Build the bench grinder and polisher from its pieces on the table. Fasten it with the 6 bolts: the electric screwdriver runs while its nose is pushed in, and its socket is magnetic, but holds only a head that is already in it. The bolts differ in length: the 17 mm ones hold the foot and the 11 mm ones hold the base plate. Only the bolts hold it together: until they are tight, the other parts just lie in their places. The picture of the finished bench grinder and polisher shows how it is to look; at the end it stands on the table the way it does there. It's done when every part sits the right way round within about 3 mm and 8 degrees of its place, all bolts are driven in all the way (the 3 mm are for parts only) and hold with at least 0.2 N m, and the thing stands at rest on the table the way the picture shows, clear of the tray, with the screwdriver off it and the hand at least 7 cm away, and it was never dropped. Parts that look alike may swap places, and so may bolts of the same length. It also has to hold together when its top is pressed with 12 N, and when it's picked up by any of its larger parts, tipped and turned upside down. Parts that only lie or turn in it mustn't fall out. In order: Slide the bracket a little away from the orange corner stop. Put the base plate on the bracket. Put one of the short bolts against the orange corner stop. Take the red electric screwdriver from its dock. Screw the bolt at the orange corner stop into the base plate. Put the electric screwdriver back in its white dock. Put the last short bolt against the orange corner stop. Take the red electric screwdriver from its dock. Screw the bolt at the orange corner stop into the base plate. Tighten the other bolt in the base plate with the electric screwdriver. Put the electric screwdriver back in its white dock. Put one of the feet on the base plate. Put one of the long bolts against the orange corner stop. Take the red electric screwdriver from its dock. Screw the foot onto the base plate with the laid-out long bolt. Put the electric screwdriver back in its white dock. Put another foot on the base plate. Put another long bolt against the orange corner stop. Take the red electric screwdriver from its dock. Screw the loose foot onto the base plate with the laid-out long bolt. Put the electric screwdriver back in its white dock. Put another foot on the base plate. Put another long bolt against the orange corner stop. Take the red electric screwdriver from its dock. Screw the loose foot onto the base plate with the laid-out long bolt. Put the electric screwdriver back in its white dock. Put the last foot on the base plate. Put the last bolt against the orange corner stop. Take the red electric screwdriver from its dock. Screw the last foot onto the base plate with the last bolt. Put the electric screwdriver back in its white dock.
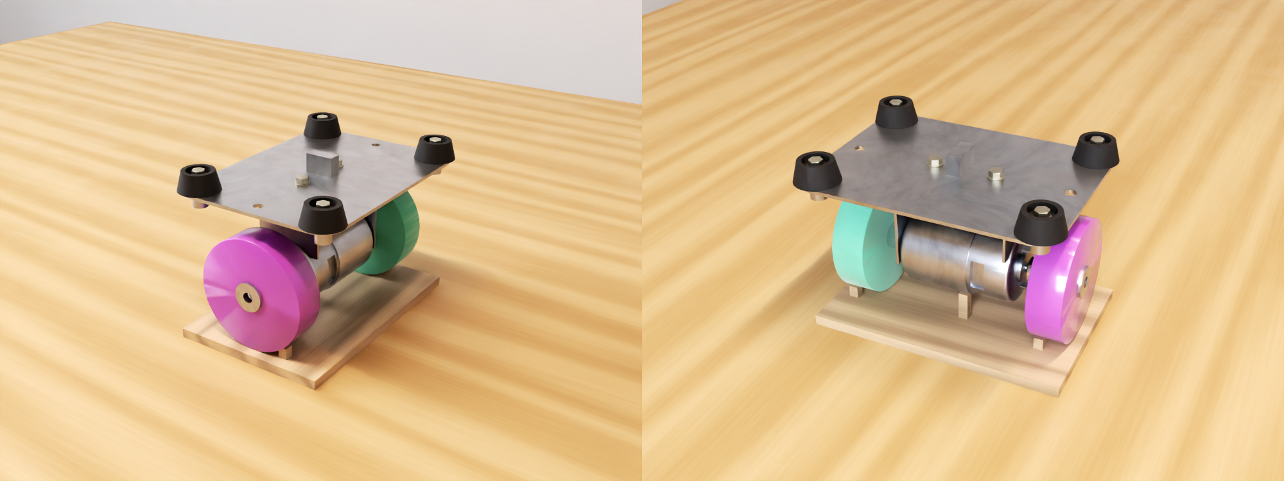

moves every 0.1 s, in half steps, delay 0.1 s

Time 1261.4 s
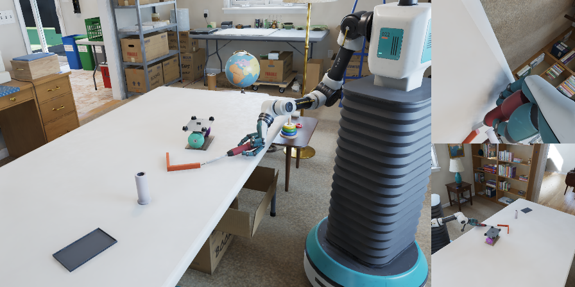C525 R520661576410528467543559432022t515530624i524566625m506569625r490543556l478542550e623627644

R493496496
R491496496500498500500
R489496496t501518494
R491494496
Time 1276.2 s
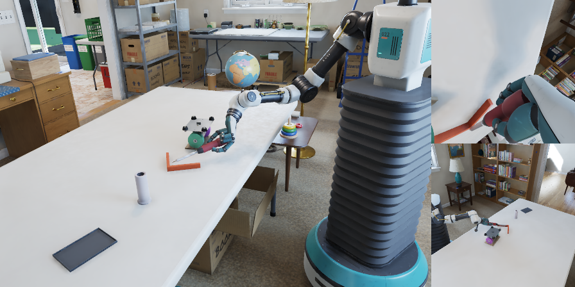C525 R489654572414528458550559436022t516530624i524566625m507569625r490543556l478542550e594617633

R502488500
R502482500
R502474500
R500466502500504498500
R494454509497508495500
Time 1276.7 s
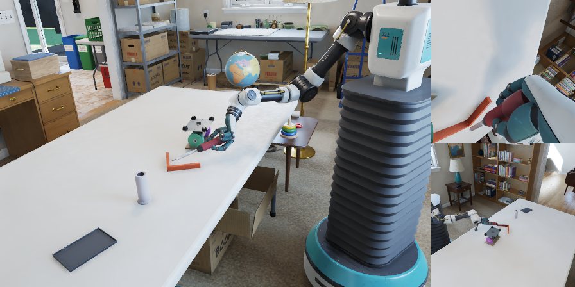C525 R489651572413528459550559436022t516530624i524566625m507569625r490543556l478542550e594616634

R489444516496514491500
R485436525493522484500
R481430533490528480500
R482430539488534477500
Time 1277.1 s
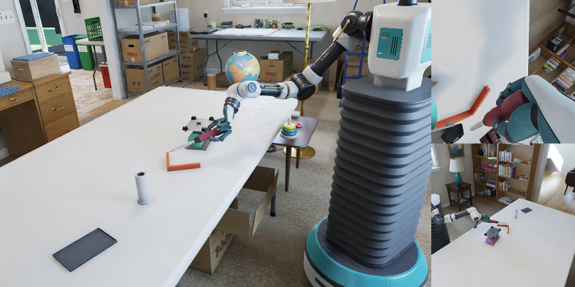C525 R486640577412535468546552428022t516530624i524566625m507569625r490543556l478542550e590613637

R484430540487538475500
R488430540485540472500
R490434539485540474500
R492436539485544474500
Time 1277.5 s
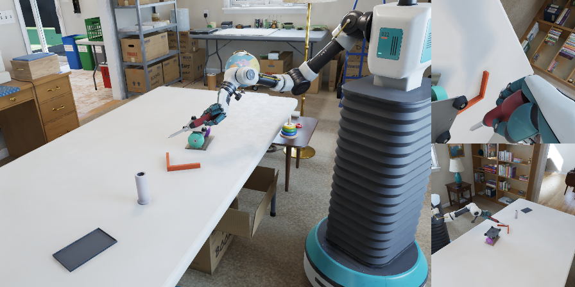C525 R482627586414549488533536413022t516530624i524566625m507569625r490543556l478542550e586608642

R496438538483544474500
R498442538482544476500
R501444537482544478500
R505450536482544478500
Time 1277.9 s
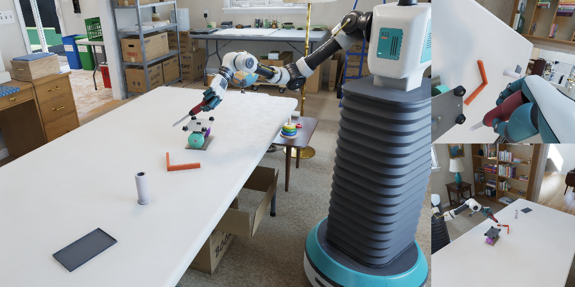C525 R481616595424564507508521403022t516530624i524565625m507569625r490543556l478542550e582603645

R508450532482546478500
R506454530480546480500
R506456530479546482500t500518494
R508460530479546482500i498492498
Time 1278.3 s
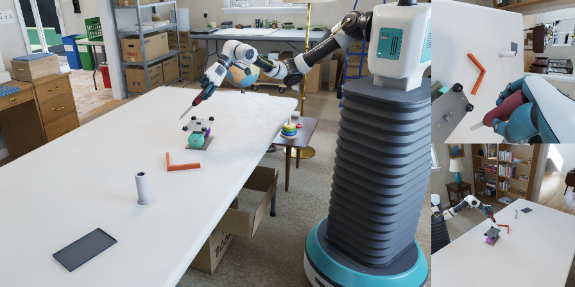C525 R482608603440577520478507403022t516530624i524565625m507568625r490543556l478542550e580599648

R509462526479546483500m499489496
R509462526478546485500
R509464524478546485500
R507466524478546485500
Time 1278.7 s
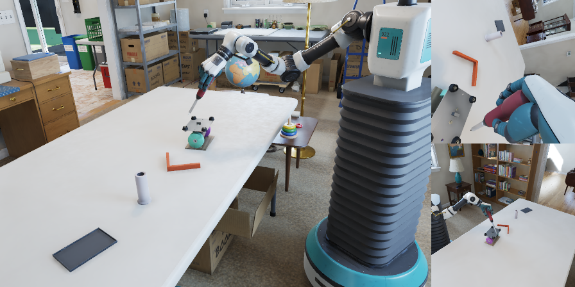C525 R484601609457587524447497415022t515530624i524565625m507568625r490543556l478542550e578596651

R508470522478546485500
R508472522478546487500
R508472522478548489500
R510474522480548490500
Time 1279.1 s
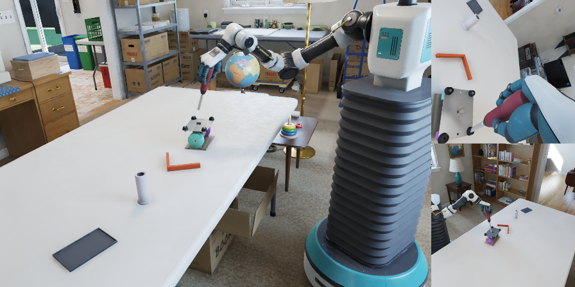C525 R486597614474595520422492438022t515530624i524565625m507568625r490543556l478542550e577593651

R510476522479548492500
R508476522477548491500
R506478520477546493500
R506482520479548494500
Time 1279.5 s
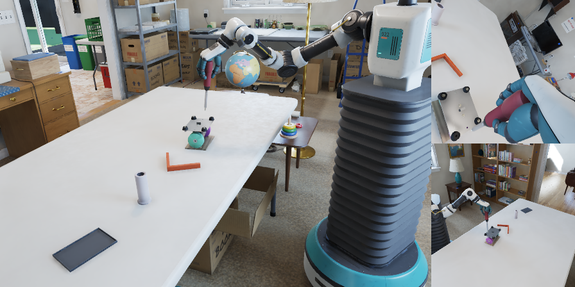C525 R488593618487599511405490471022t515530624i523565625m507568625r490543556l478542550e576591652

R506484520481546494500
R505490517482542496500
R505498517484534497500
R505508513490524498500
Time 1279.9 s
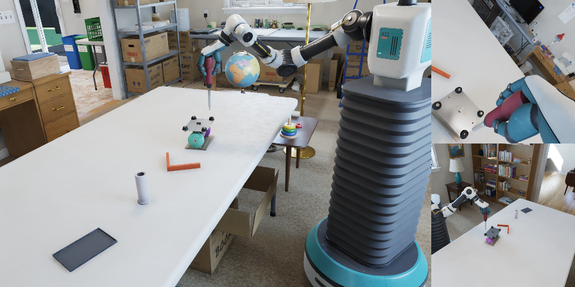C525 R488592622492600500400492504022t515530624i523565625m506568625r490543556l478542550e576591653

R504512509494516499500
R504516501
R504518499
R504512499
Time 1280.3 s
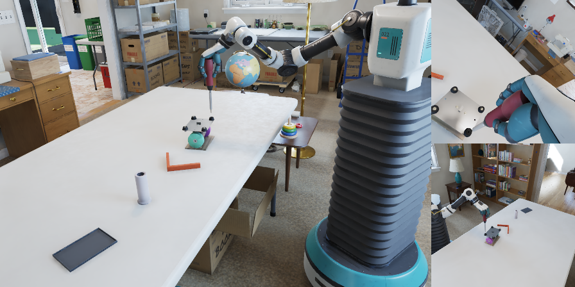C525 R488596623493600496401493514022t515530624i523565625m506568625r490543556l478542550e577592654

R504504501
hold
R502496498
R502494498
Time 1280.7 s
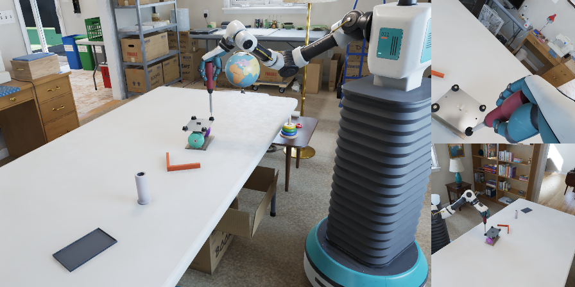C525 R489598624493600496401493513022t515530624i523565625m506568625r490543556l478542550e578593655

hold
hold
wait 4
Rt502518495
hold
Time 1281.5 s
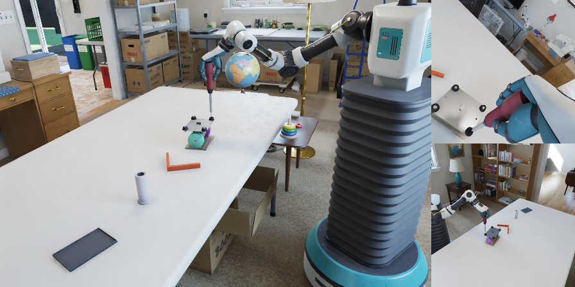C525 R488598623493600496401493513022t515530624i523565625m506568625r490543556l478542550e578593655

Rt502518494
hold
hold
hold
hold
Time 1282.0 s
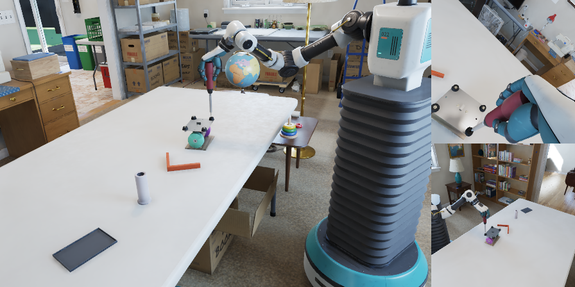C525 R488598623493600496401493513022t515530624i523565625m506568625r490543556l478542550e578593654

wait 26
R504496499m499489496
R504498499
R504498499
R504498499i499492498
R505498497
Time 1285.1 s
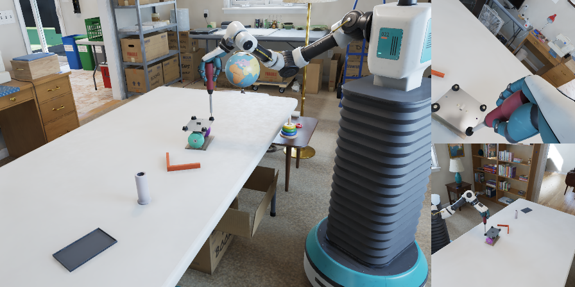C525 R489599623493600496401493513022t515530624i523565625m506568625r490543556l478542550e578593655

R505498497
R504498499
R504498499
R504498499
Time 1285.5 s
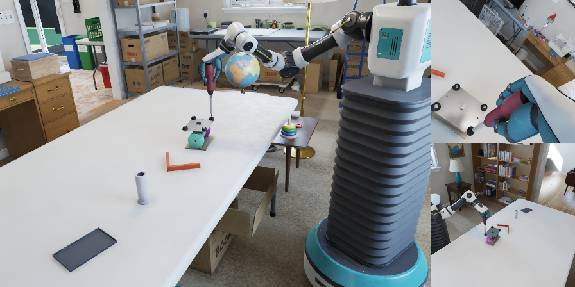C525 R489600623493600496401493513022t515530624i524565625m506568625r490543556l478542550e578594655

R504500499
Rt501518494
R502498500
R502498498
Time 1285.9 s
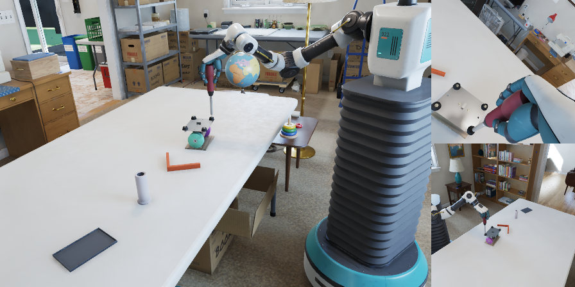C525 R489601623493600496401493513022t515530624i524565625m506568625r490543556l478542550e579594655

R504494499
R504494501
hold
hold
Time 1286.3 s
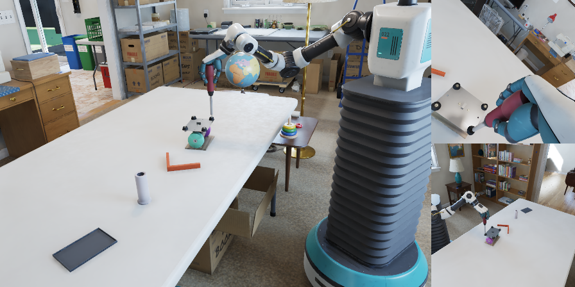C525 R489601623493600496401493513022t515530624i524565625m506568625r490543556l478542550e579594655

hold
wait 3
R502496500
R502498500
R502500498
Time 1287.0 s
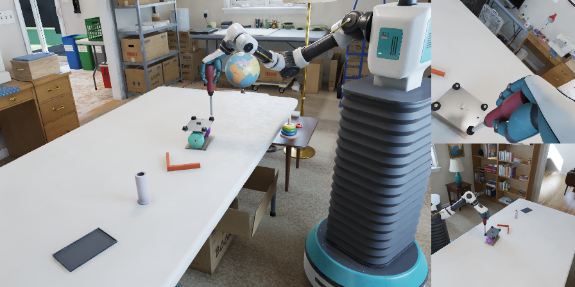C525 R489601623493600496401493513022t515530624i524565625m506568625r490543556l478542550e579594656

R502494498
R502494500
Rt500518494
hold
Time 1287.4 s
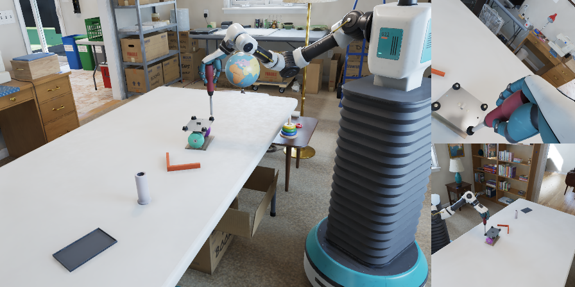C525 R489601623493600496401493513022t515530624i524565625m506568625r490543556l478542550e579594655

R504494499
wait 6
R504492499
R504490499
hold
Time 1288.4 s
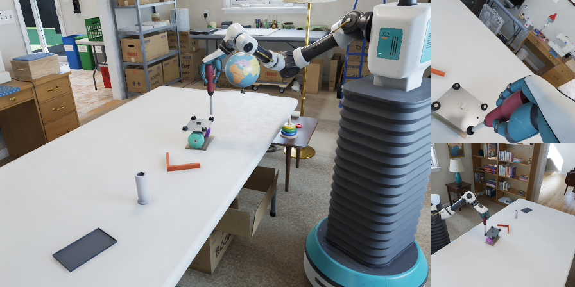C525 R489600623493600496401493513022t514530624i524565625m506569625r490543556l478542550e579594656

R502490500
hold
hold
hold
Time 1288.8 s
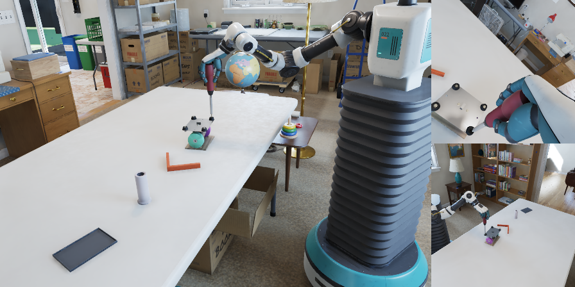C525 R489600624493600496401493513022t514530624i523565625m506569625r490543556l478542550e579593656

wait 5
R505494497
R503494495
hold
R501494496
R503494496500502500500
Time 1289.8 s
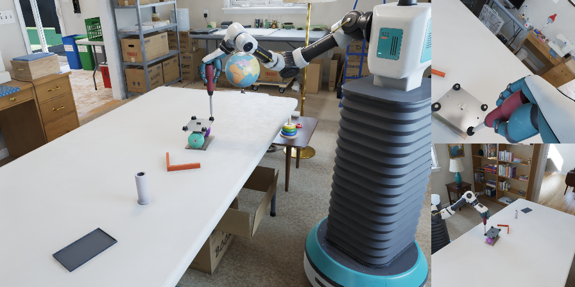C525 R489600623493600496401493513022t514530624i523565625m506569625r490543556l478542550e578594654

R503494495t502518494
R503494496
R502496498
R502498498t501518494
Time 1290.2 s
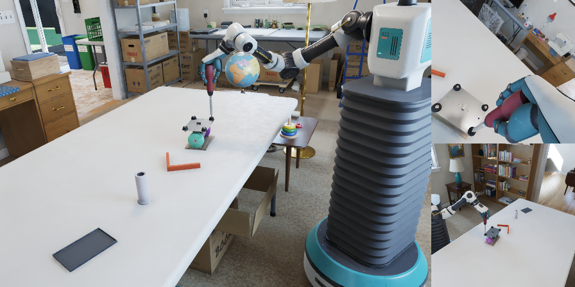C525 R488600622493600496401494514022t515530624i524565625m506568625r490543556l478542550e578595653

hold
R504498499
R504494499
hold
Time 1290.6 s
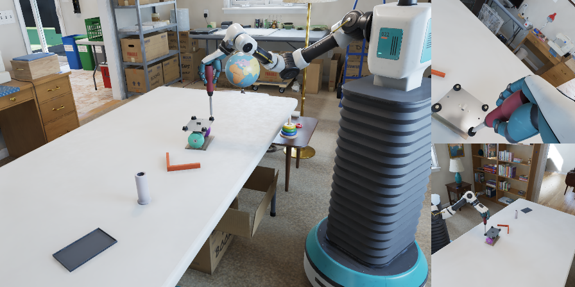C525 R488601622493600496401493514022t514530624i524565625m506568625r490543556l478542550e578595653

R502494500
hold
hold
hold
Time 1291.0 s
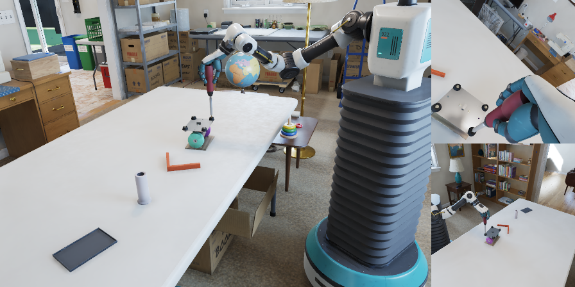C525 R488601622493600496401494514022t514530624i524565625m506568625r490543556l478542550e578595653

hold
hold
Ri499492497
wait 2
R502490498
R502488498
hold
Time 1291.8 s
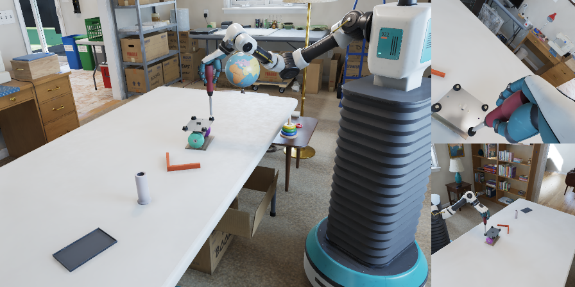C525 R488600622493600496401494514022t514530624i524565625m506568625r490543556l478542550e578595653

hold
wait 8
R504494501
hold
R506494501
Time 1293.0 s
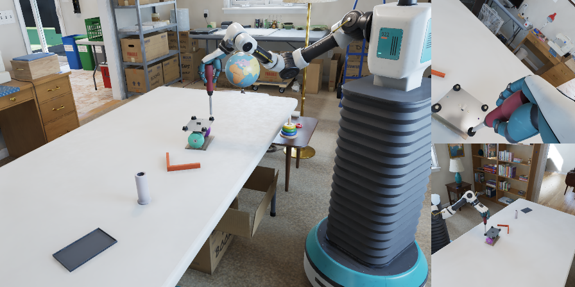C525 R488600622493600496401493514022t514530624i524565625m506568625r490543556l478542550e578594653

R506494501
hold
R502496500
R502498498
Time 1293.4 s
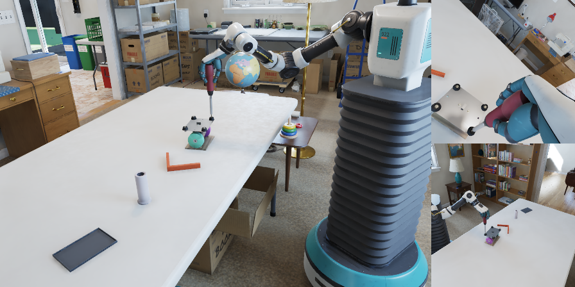C525 R489600623493600496401493514022t514530624i524565625m506568625r490543556l478542550e578594654

R504498499
R504498499
R504498501
hold
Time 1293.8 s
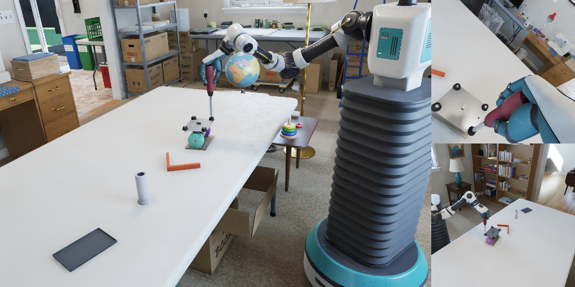C525 R489601623493600496401493514022t514530624i524565625m506568625r490543556l478542550e579595654

R504496499
R503496496t502518494
R503496496
R503496496
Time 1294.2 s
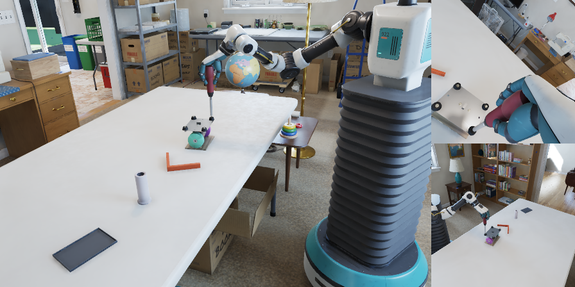C525 R489602622493600496401494514022t515530624i524565625m506568625r490543556l478542550e579595654

R504498499
R504498499
R504498499
R502498498
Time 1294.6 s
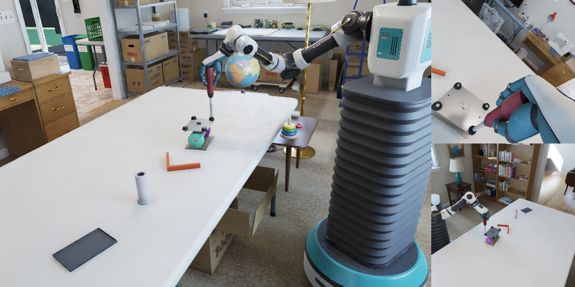C525 R489603622493600496401493514022t515530624i524565625m506568625r490543556l478542550e579595654

hold
R502496498
R504498499
R504498501
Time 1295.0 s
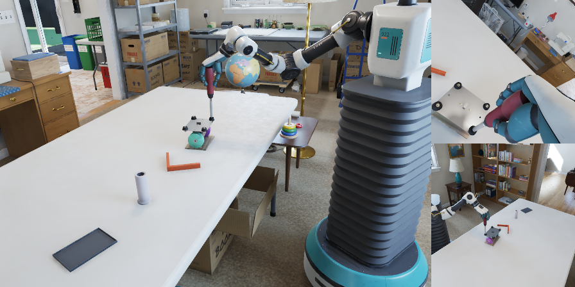C525 R489603622493600496401493514022t515530624i524565625m506568625r490543556l478542550e579596654

R504494499
R502494498
hold
hold
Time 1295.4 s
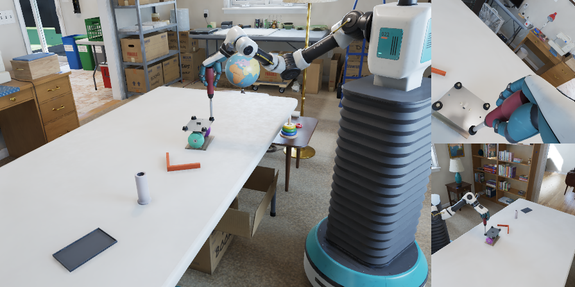C525 R489603622493600496401493514022t515530624i524565625m506568625r490543556l478542550e579596653

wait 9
Rt501519494
hold
hold
hold
hold
hold
hold
hold
Rm501490497
hold
hold
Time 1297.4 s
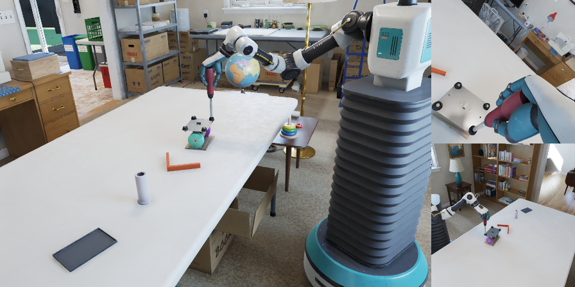C525 R489603622493600496401494514022t514530624i524565625m507569625r490543556l478542550e579596653

hold
Ri498492498m499489496
hold
hold
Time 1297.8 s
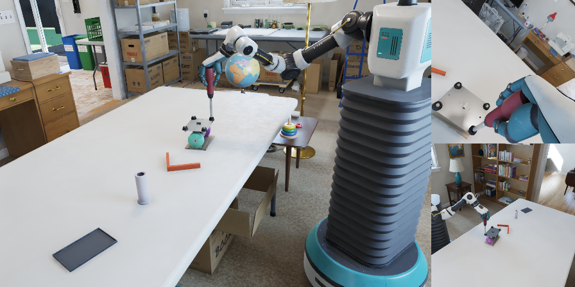C525 R489603622493600496401493514022t514530624i523565625m506569625r490543556l478542550e579596653

hold
hold
hold
Rt502518494
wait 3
R504496501t503523492i499489497m500487495
R504500501t504528489i498487496m500485494
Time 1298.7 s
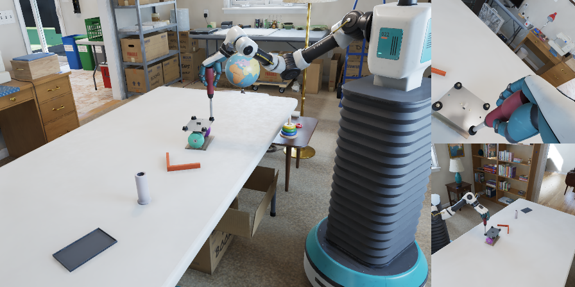C525 R489603622493600496401493514022t514530624i523565625m506569625r490543556l478542550e579596654

R504504501t504529488
R504506499t504530487i498485495m499483493
R502508498t504530488
hold
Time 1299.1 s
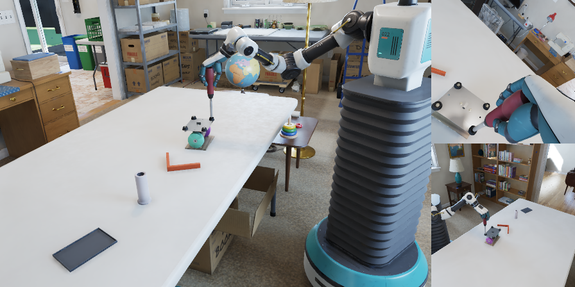C525 R489604622492600496401493514021t515530624i524564625m507568625r490543556l478542550e580596654

hold
Rm499483494
hold
R502506498
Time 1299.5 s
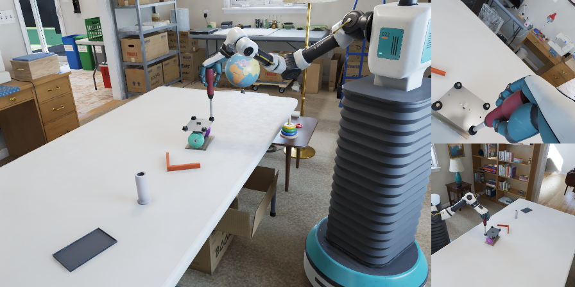C525 R489604622492600496401493514021t515530624i524564625m506568625r490543556l478542550e580596654

hold
hold
R504506499
hold
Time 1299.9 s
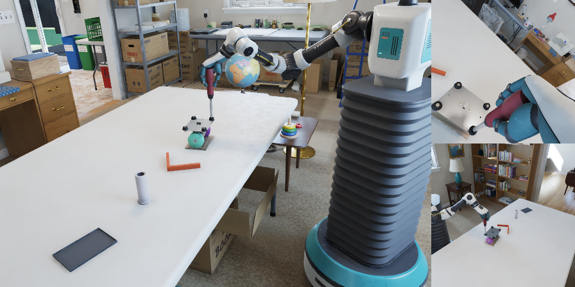C525 R489604622492600496401493514021t515530624i524564625m506568625r490543556l478542550e580596654

hold
hold
hold
hold
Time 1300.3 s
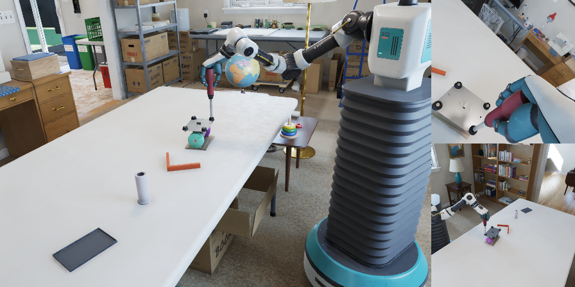C525 R489604622492600496401493514021t515530624i524564625m506568625r490543556l478542550e580596654

hold
hold
R502506498
hold
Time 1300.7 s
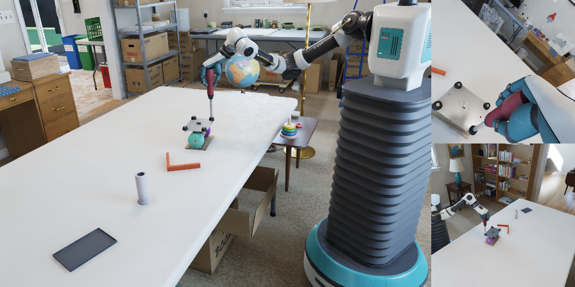C525 R489604622492600496401493514021t515530624i524564625m506568625r490543556l478542550e580596654

R502506498
hold
R502506498
hold
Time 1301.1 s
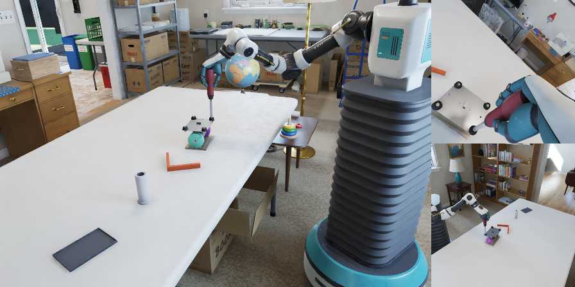C525 R489605622492600496401493514021t515530624i524564625m506568625r490543556l478542550e580596654

R502506498
hold
R502506498
hold
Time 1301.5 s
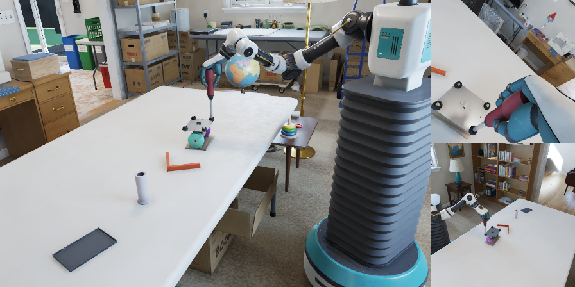C525 R489605622492600496401493514021t515530624i524564625m506568625r490543556l478542550e580596654

R504506499
hold
R502506498
hold
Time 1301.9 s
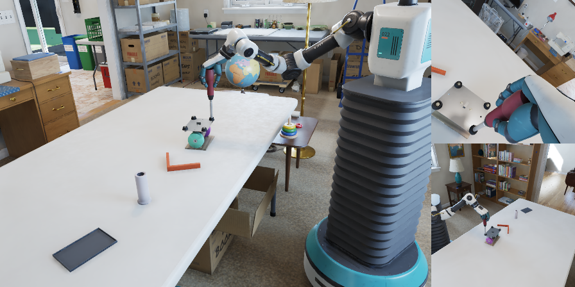C525 R489605622492600496401493514021t515530624i524564625m506568625r490543556l478542550e580596654

R502506498
hold
hold
R502506498
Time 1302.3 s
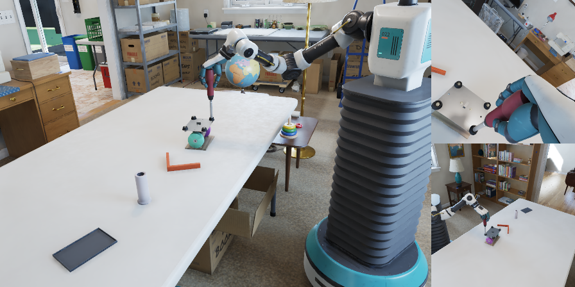C525 R489605622492600496401493514021t515530624i524564625m506568625r490543556l478542550e580596654

hold
hold
R502506498
hold
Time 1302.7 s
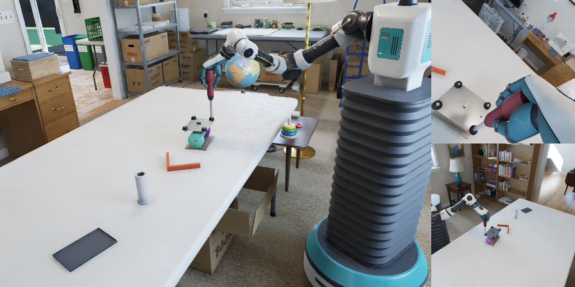C525 R489606622492600496401493514021t513530624i524564625m506569625r490543556l478542550e580596654

R504506499500500500500t511530488i497489496m499480492
R504506501t513530488
Ri497488496
hold
